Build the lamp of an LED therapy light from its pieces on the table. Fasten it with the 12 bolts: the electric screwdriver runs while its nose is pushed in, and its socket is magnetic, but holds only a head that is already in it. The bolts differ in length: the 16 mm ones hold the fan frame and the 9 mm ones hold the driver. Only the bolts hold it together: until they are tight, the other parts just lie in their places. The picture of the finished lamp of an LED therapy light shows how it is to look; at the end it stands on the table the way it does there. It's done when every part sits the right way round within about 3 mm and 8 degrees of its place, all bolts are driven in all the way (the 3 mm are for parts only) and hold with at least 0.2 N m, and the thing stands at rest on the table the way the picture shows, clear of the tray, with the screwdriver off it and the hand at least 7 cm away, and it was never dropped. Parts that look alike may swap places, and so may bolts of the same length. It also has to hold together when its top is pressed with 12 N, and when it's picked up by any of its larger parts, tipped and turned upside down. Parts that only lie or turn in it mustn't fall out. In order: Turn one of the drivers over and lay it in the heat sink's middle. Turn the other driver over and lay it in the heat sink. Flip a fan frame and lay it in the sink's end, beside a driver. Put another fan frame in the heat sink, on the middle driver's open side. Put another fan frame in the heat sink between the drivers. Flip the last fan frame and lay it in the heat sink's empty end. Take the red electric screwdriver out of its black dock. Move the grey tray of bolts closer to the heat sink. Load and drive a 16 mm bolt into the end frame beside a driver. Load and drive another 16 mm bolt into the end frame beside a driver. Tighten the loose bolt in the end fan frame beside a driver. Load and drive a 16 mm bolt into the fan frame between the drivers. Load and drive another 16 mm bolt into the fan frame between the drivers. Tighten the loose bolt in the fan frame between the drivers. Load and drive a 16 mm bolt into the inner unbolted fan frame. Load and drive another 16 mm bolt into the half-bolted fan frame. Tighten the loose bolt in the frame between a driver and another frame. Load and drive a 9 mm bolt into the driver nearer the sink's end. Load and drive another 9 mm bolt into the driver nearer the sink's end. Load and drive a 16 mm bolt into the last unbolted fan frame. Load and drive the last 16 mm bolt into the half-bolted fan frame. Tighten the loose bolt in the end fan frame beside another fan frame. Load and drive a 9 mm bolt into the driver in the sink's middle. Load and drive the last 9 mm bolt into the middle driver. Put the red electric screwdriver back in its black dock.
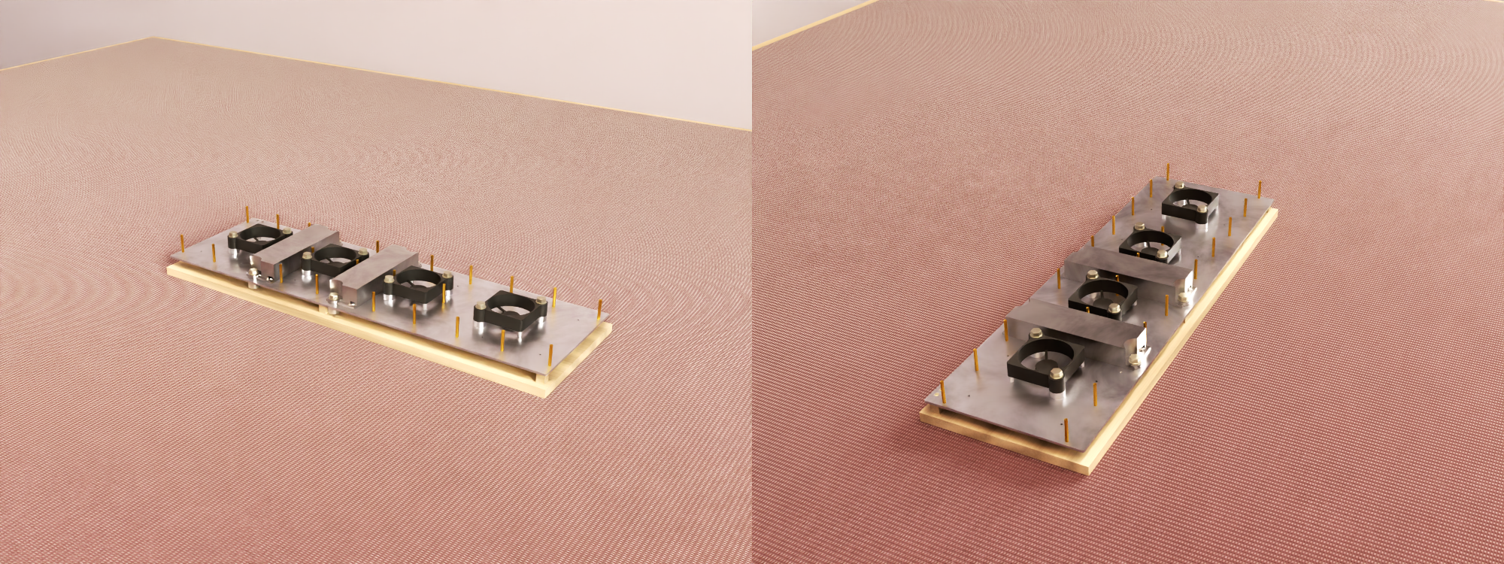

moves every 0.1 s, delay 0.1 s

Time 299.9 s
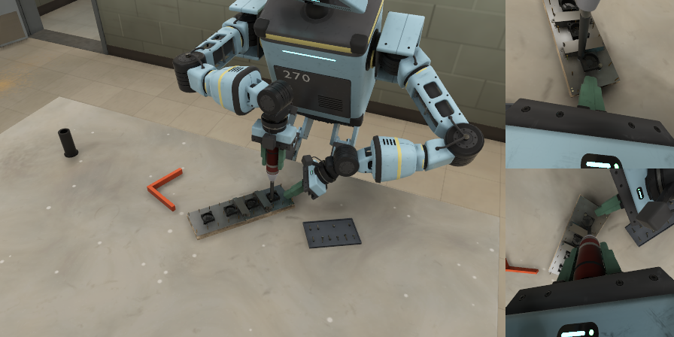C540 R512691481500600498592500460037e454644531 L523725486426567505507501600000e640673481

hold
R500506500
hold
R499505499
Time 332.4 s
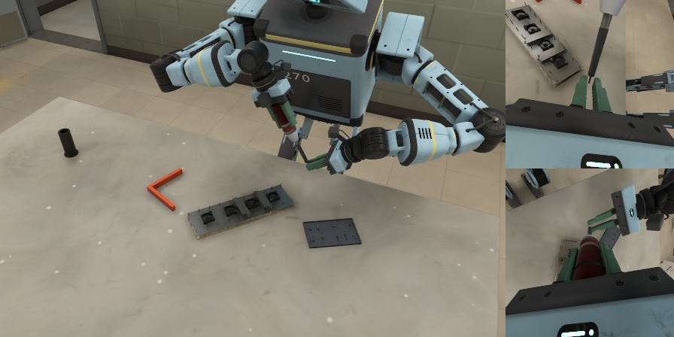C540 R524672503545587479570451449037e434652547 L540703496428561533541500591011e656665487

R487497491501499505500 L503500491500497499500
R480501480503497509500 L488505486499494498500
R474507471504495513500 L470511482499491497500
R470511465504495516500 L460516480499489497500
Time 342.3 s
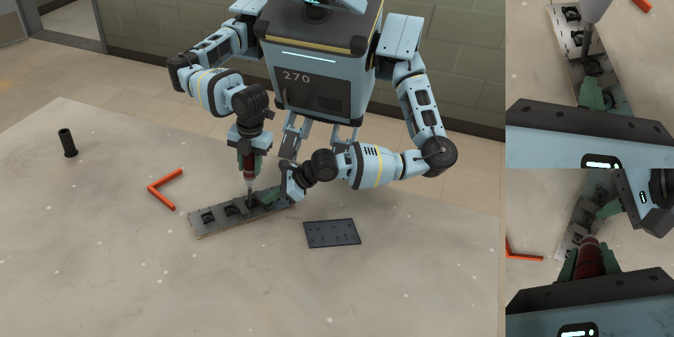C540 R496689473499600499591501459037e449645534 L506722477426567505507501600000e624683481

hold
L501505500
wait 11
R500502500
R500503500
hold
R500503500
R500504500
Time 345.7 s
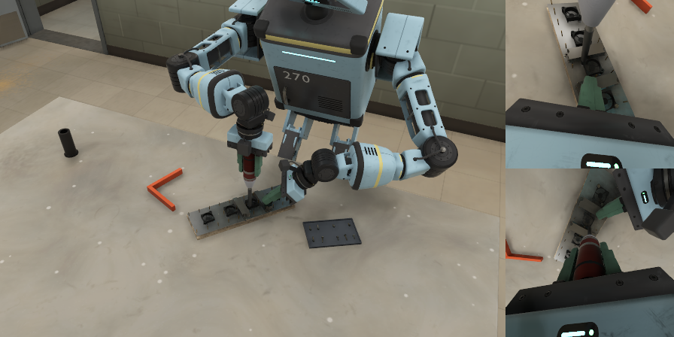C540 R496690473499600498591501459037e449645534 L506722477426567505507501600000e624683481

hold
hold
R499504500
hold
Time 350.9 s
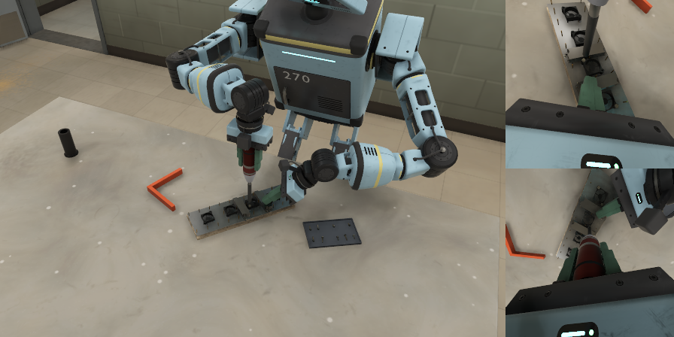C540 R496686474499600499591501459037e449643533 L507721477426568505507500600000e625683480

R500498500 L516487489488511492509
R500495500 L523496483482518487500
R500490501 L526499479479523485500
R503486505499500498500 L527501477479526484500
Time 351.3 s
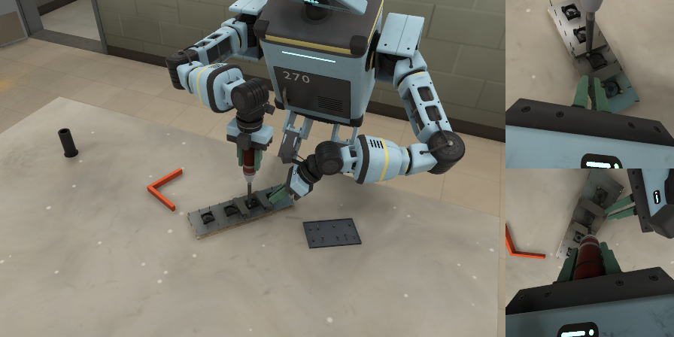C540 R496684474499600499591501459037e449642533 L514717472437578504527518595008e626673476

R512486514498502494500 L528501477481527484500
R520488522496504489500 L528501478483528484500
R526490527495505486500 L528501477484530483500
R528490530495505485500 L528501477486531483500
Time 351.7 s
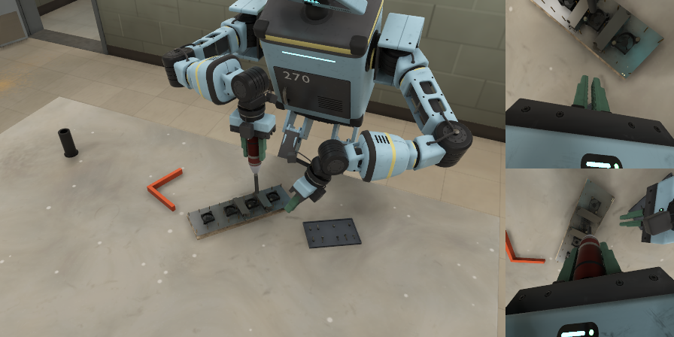C540 R502679480510599494589488456037e443644538 L527717461459591502568529567008e625663472

R529490532495505485500 L528501477488531483500
R528489531496505485500 L528501477491531483500
R526490530496504485500 L527500477493532483500
R524491527497504486500 L525503479495530484500
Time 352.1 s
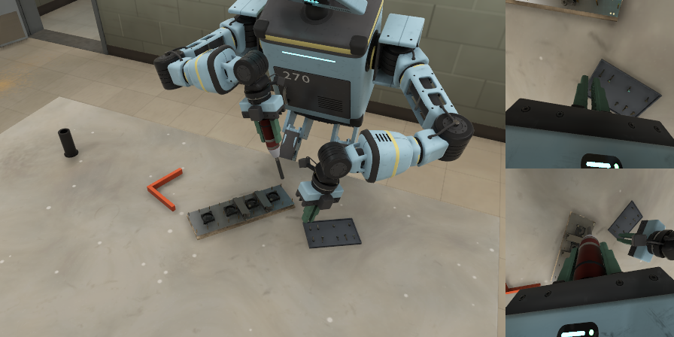C540 R515675494531594485580466451037e437649544 L539718451483599500596516524008e622657470

R520492522497503489500 L521510483496524487500
R515493516498502492500 L515514489498516491500
R511496511499502494500 L507512495499508496500e495499499
R507497506499501496500 L502509498
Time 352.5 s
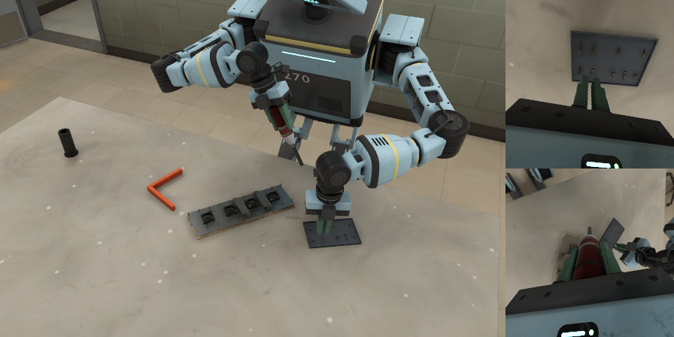C540 R523672502544588480572453450037e435653546 L547722445500600499600500493008e619656469

L500505499
R500499501 L500504500
L499502500
L500502501500500499500
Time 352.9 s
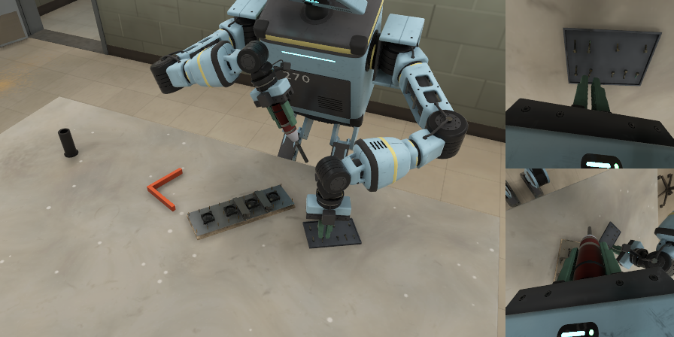C540 R524672503545587479571451450037e434653547 L547724445500600498600500492008e619656470

hold
L500500500500500500500
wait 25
L500501500
L500503500
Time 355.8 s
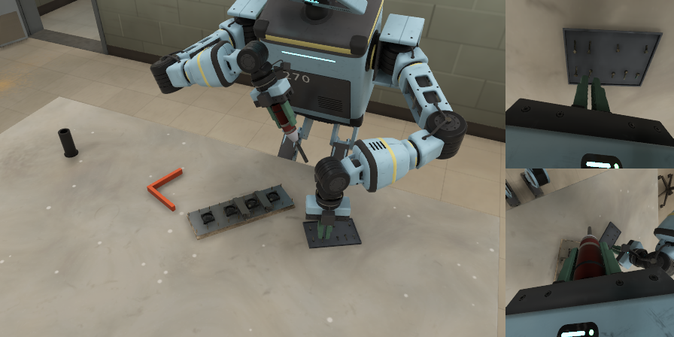C540 R524672503545587479571451450037e434653547 L547724445501600498600499492008e619657470

L500505499501500500500
L500506499
L500506500
L500505500
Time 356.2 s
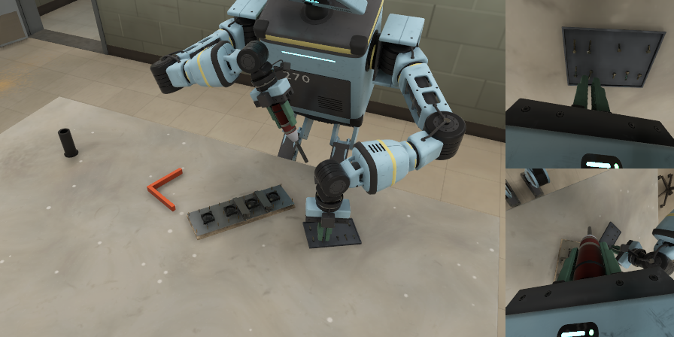C540 R524672503545587479571451450037e434653547 L547727444500600499600499492008e618658470

L500505500
L500505500
L501505500
L501505500
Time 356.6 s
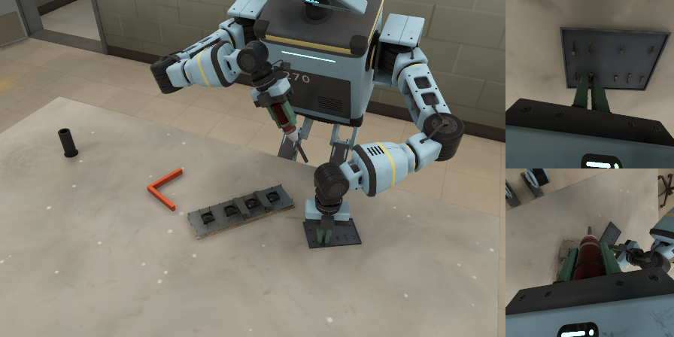C540 R524672503545587479571451450037e434653547 L547729444501600499600499492008e618659470

L500504500
L500502500
L500500500
hold
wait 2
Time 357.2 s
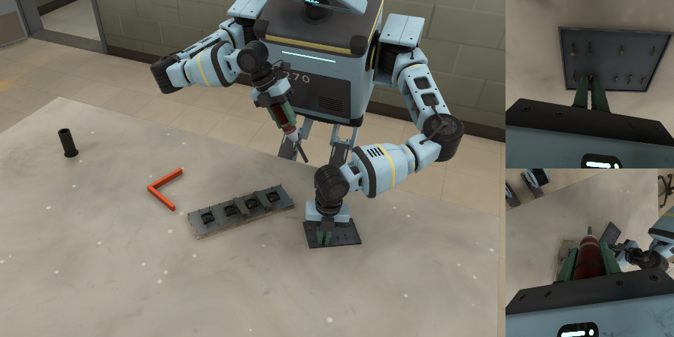C540 R524672503545587479571451450037e434653547 L547730444501600499600499492008e618659470

hold
hold
hold
L500500500500500500492
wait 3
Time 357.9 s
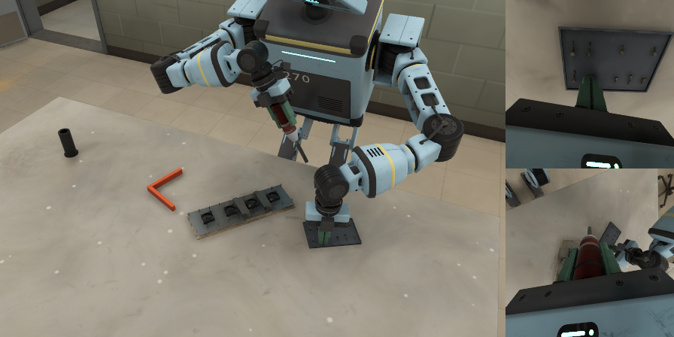C540 R524672503545587479571451450037e434653547 L547730444501600499600499492002e618659470

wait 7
L500495500
L500486500
L500476502501499501500
L500469505502497503500
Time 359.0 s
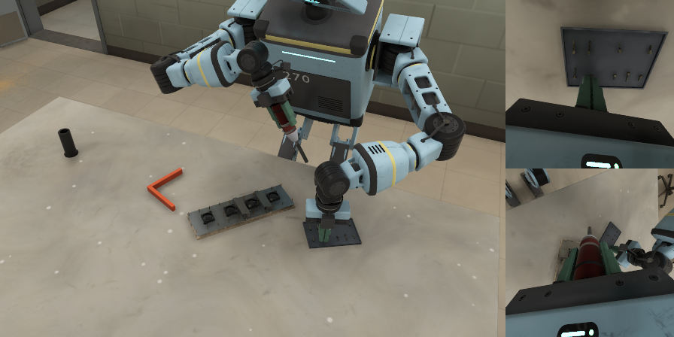C540 R524672503545587479571451450037e434653547 L547724445500600500600500492002e619657470

L500474517504489507500
L499486530508479513500
L500495539513473517500
L501496542515471518500
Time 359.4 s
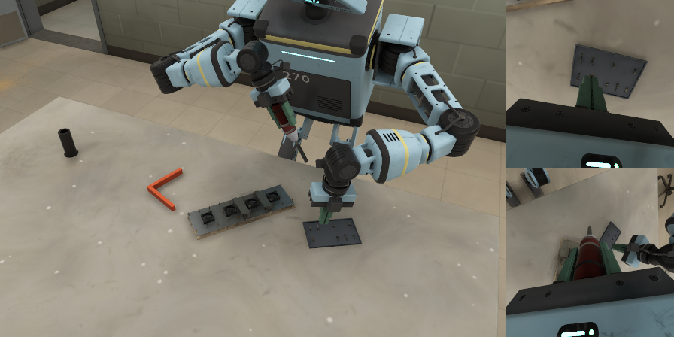C540 R524672503545587479571451450037e434653547 L547717456482598508597516520002e631657472

L501495543517472517500
L501495542520473516500
L501495541522474515500e536506519
L502495541523475514500
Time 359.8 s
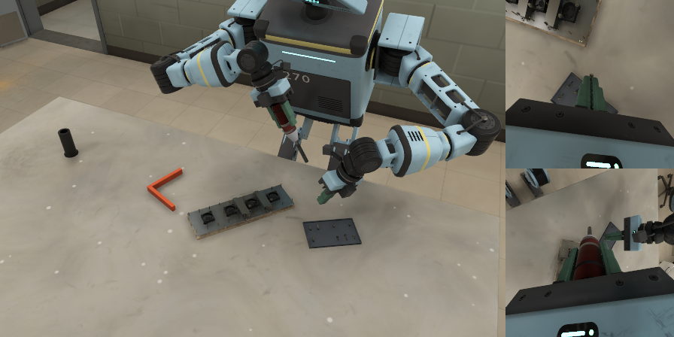C540 R524672503545587479571451450037e434653547 L547714474454586520574525562002e648661480

L501494542525477513500
L500492542526478512500
L497490537523482510500
L492488530518488507500
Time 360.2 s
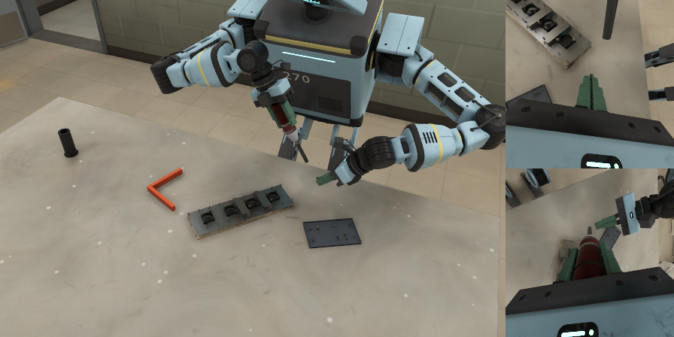C540 R524672503545587479571451450037e434653547 L547711492432567530546508588002e660663488

L489489520511494504500
L490492510505498502500
L493495504
L495497502
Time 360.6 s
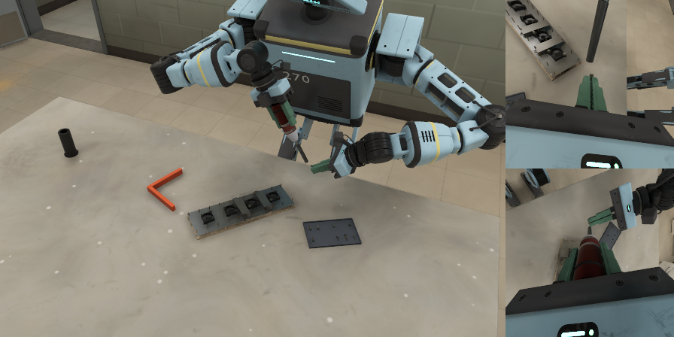C540 R524672503545587479571451450037e434653547 L543707497428561532541500591002e659664488

hold
L499499501
hold
hold
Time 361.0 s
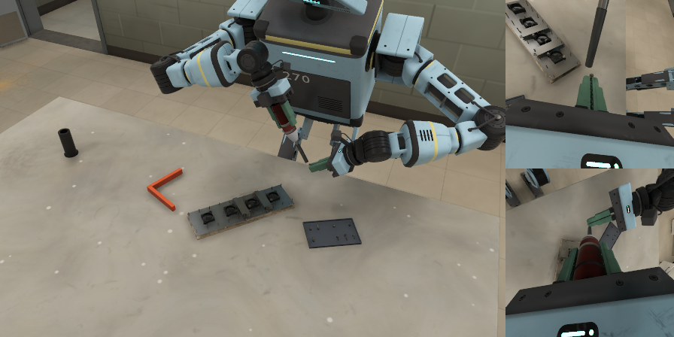C540 R524672503545587479571451450037e434653547 L542707498428561532541500591002e658664488

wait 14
L499499499
L497498497
L496497496
L497496497
L498495498
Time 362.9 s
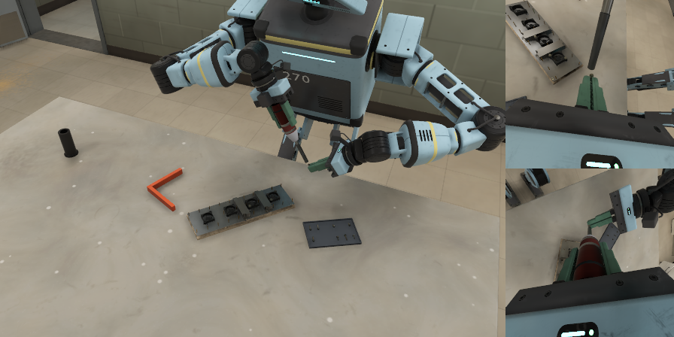C540 R524672503545587479571451450037e434653547 L541706496428561532541500591002e657664487

L498495500
L497495501
L497495501
L498495501
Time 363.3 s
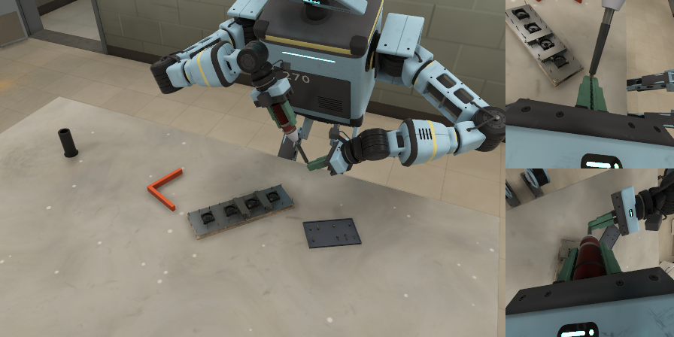C540 R524672503545587479571451450037e434653547 L540704496428561532541500591002e656664486

L498495501
L498495501
L497495501
L497495501
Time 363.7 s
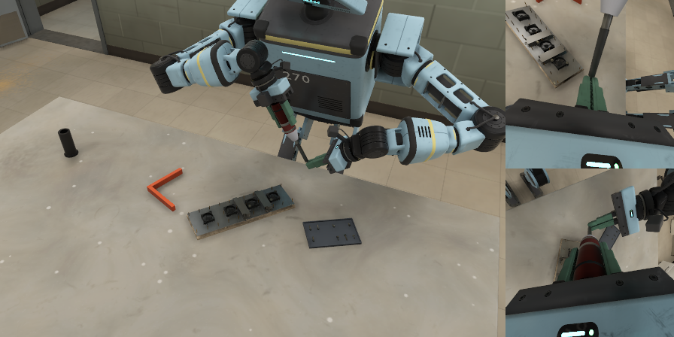C540 R524671503546586479571450450037e434653547 L540702496429562532541500591002e656663485

L497495501e499496499
L498495501
hold
hold
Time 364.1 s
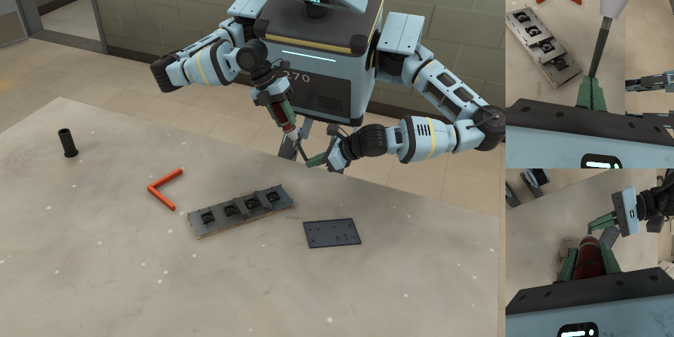C540 R523671503546586479571450450037e434653547 L539701496429562532541500591002e655662485

hold
L499498501
L500500500
L501502500
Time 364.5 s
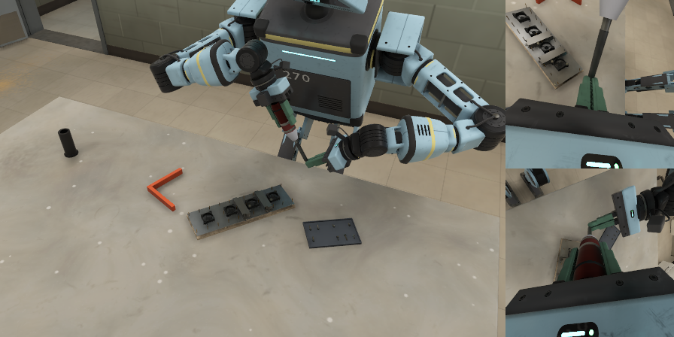C540 R523671503546586479571450450037e434653547 L539702497429562532541500591002e656663485

L501503499
hold
L501501500
hold
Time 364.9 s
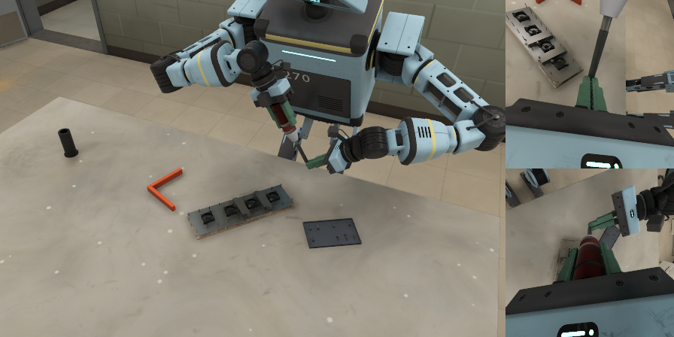C540 R524672503545587479571450450037e434653547 L540703496428561532541500591002e656663486

hold
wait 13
L500500500500499500514
L500501500500499500509
hold
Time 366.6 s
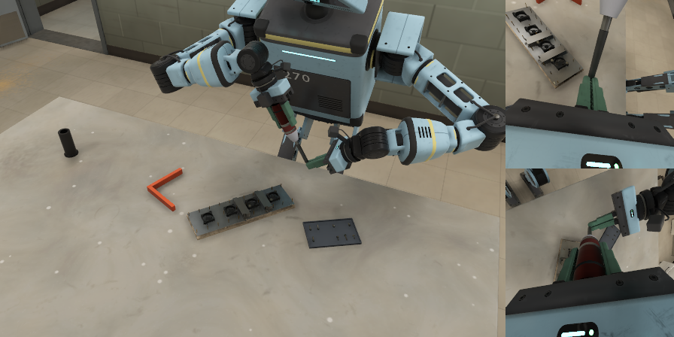C540 R524672503545587479571451450037e434653547 L540703496428561532540500592010e656663486

hold
hold
R496498499500500501500 L502499497
R490497496501499504500 L506497493
R482501489503497509500 L497502489499500499500
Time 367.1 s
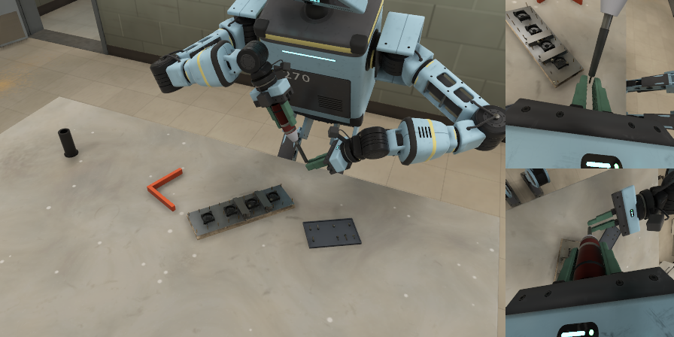C540 R523672503544587479572452450037e434652547 L540703495428561532540500592011e657662487

R475509479505495516500 L478510487499500498500
R468514471506493520500 L464515484499500498500
R464515468507493521500 L460517481499500498500
R467512471506493520500 L459517480499500497500e456511482
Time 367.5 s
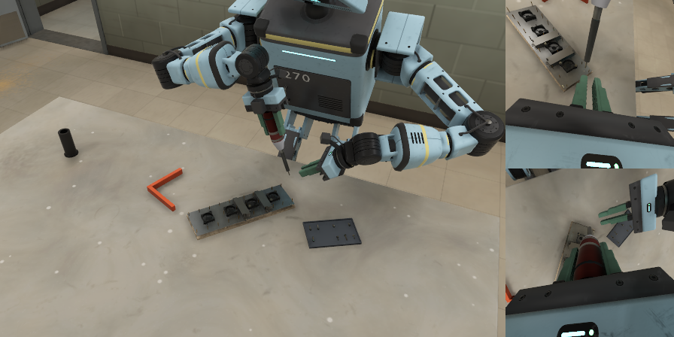C540 R511676493523597490585475453037e439646541 L530707489429563531540500591011e643668480

R473509476506494517500e516484486 L459516480
R480508482504496512500e511484490 L463515481498499498500
R488508489502498507500e506487495 L467514483498499498500
R495507496501499504500 L475511488
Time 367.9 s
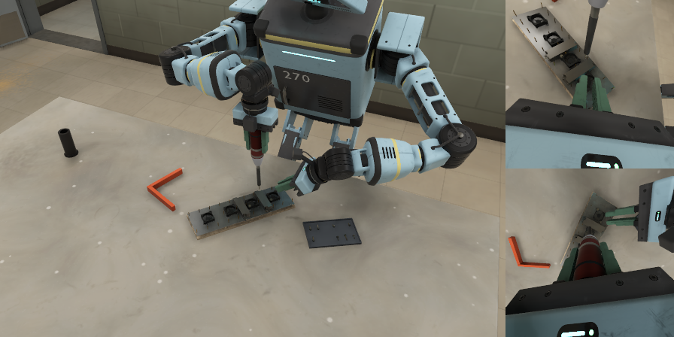C540 R500681484501600499591498459037e444640537 L513715481432566530540500592011e625672475

R499500498 L482505492499500499500
L491505496
R500499500
hold
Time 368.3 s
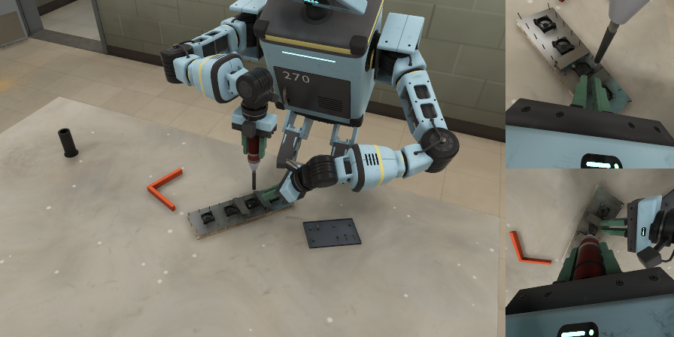C540 R499682483499600500591501459037e445639536 L507717478433568530541500591011e620673475

hold
hold
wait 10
L500500500500500500489
R501502499 L500504500
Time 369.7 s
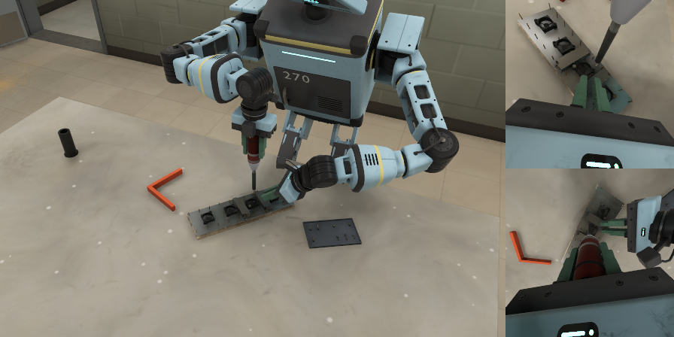C540 R499682483499600500591501459037e445639536 L507717478433568530540500591009e620673475

R501505499 L500509500
R501505499 L500511500
L500508500
R500501500 L500504501
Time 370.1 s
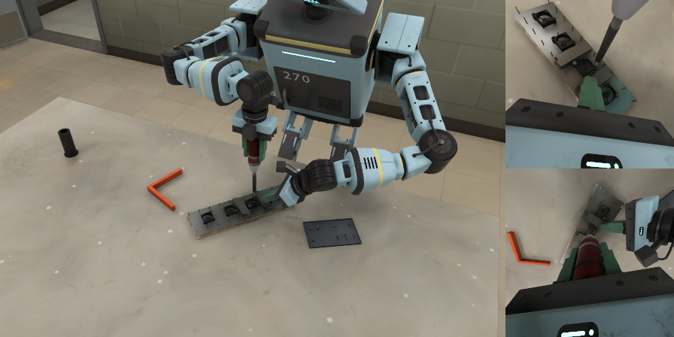C540 R500684483499600500591501459037e445640536 L507721478433568530540500591000e619675475

R500502500
R500502500
R499501500
hold
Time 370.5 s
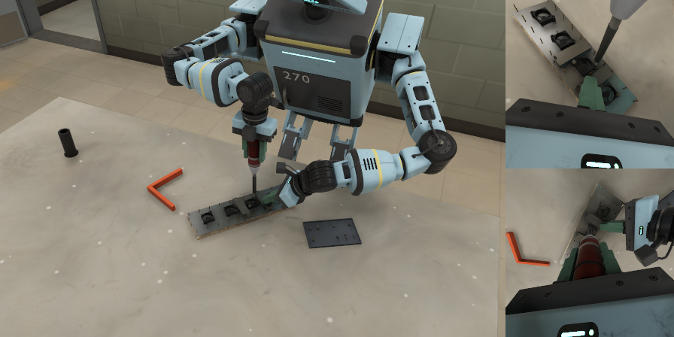C540 R499686483499600500591501459037e445641536 L507721478433568530540500591000e619675475

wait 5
L500501500
L500503500
L500504500
L500503500
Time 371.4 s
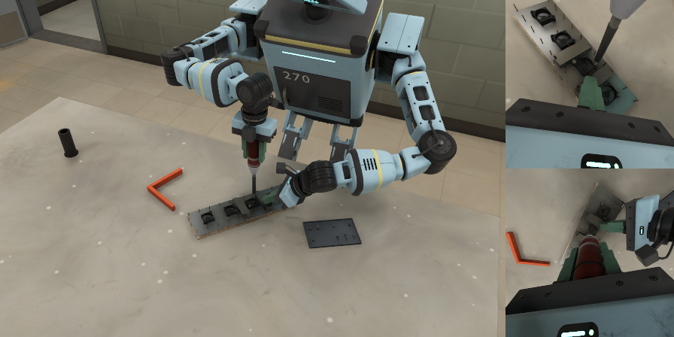C540 R499686483499600500591501459037e445641536 L507722478432567530540500591000e619675476

L501504500
hold
hold
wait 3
Le500509504
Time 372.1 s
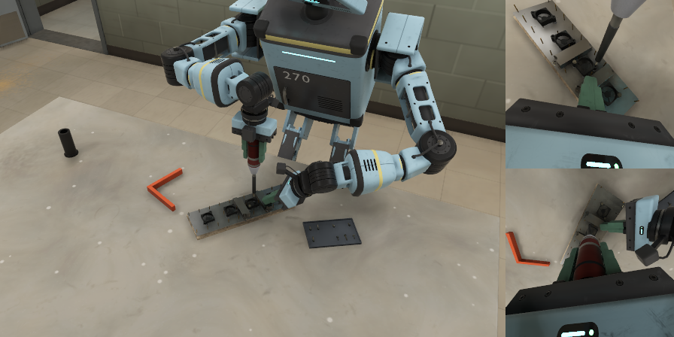C540 R499686483499600500591501459037e445641536 L507722478432567530540501591000e619675476

L501505501
hold
R500498500
L501504500
hold
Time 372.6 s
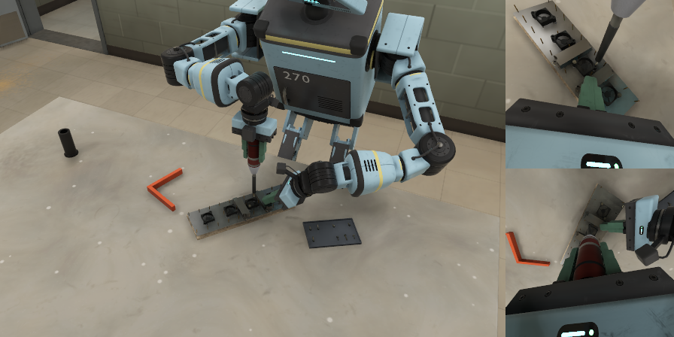C540 R499685483499600499591501459037e445641536 L507722478432567530540501591000e620677477

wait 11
R500501500
R500503500
R500504500
R500503500
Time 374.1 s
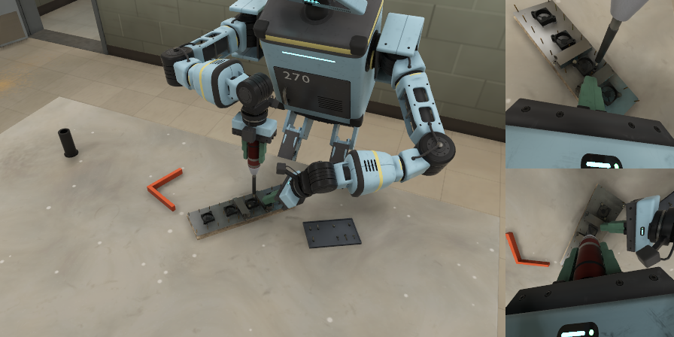C540 R499687483499600500591501459037e445642536 L507722478432567530540501591000e620677477

R500504500
R500505500
R500504500
R500503500
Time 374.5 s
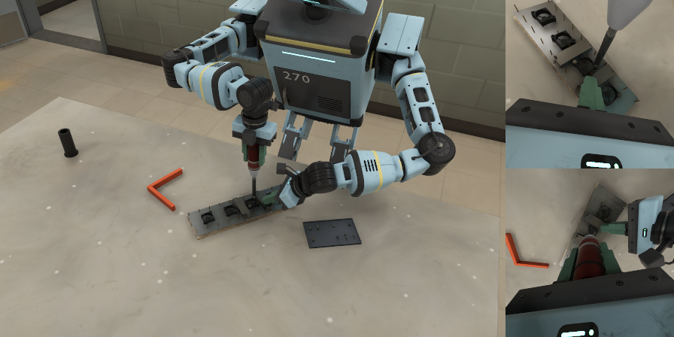C540 R499689483499600499591501459037e445643536 L507722478432567530540501591000e620677477

hold
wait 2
L500505501
hold
hold
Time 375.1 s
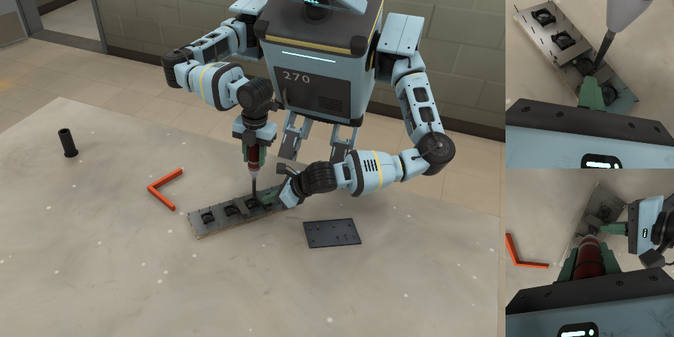C540 R499689483499600499591501459037e445643536 L507722478432567530540501591000e619678477

L501504500
hold
L501505500
hold
L501504500
hold
L501505500
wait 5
R500500500
R501500499
R502500499
R502501498 L501504500
hold
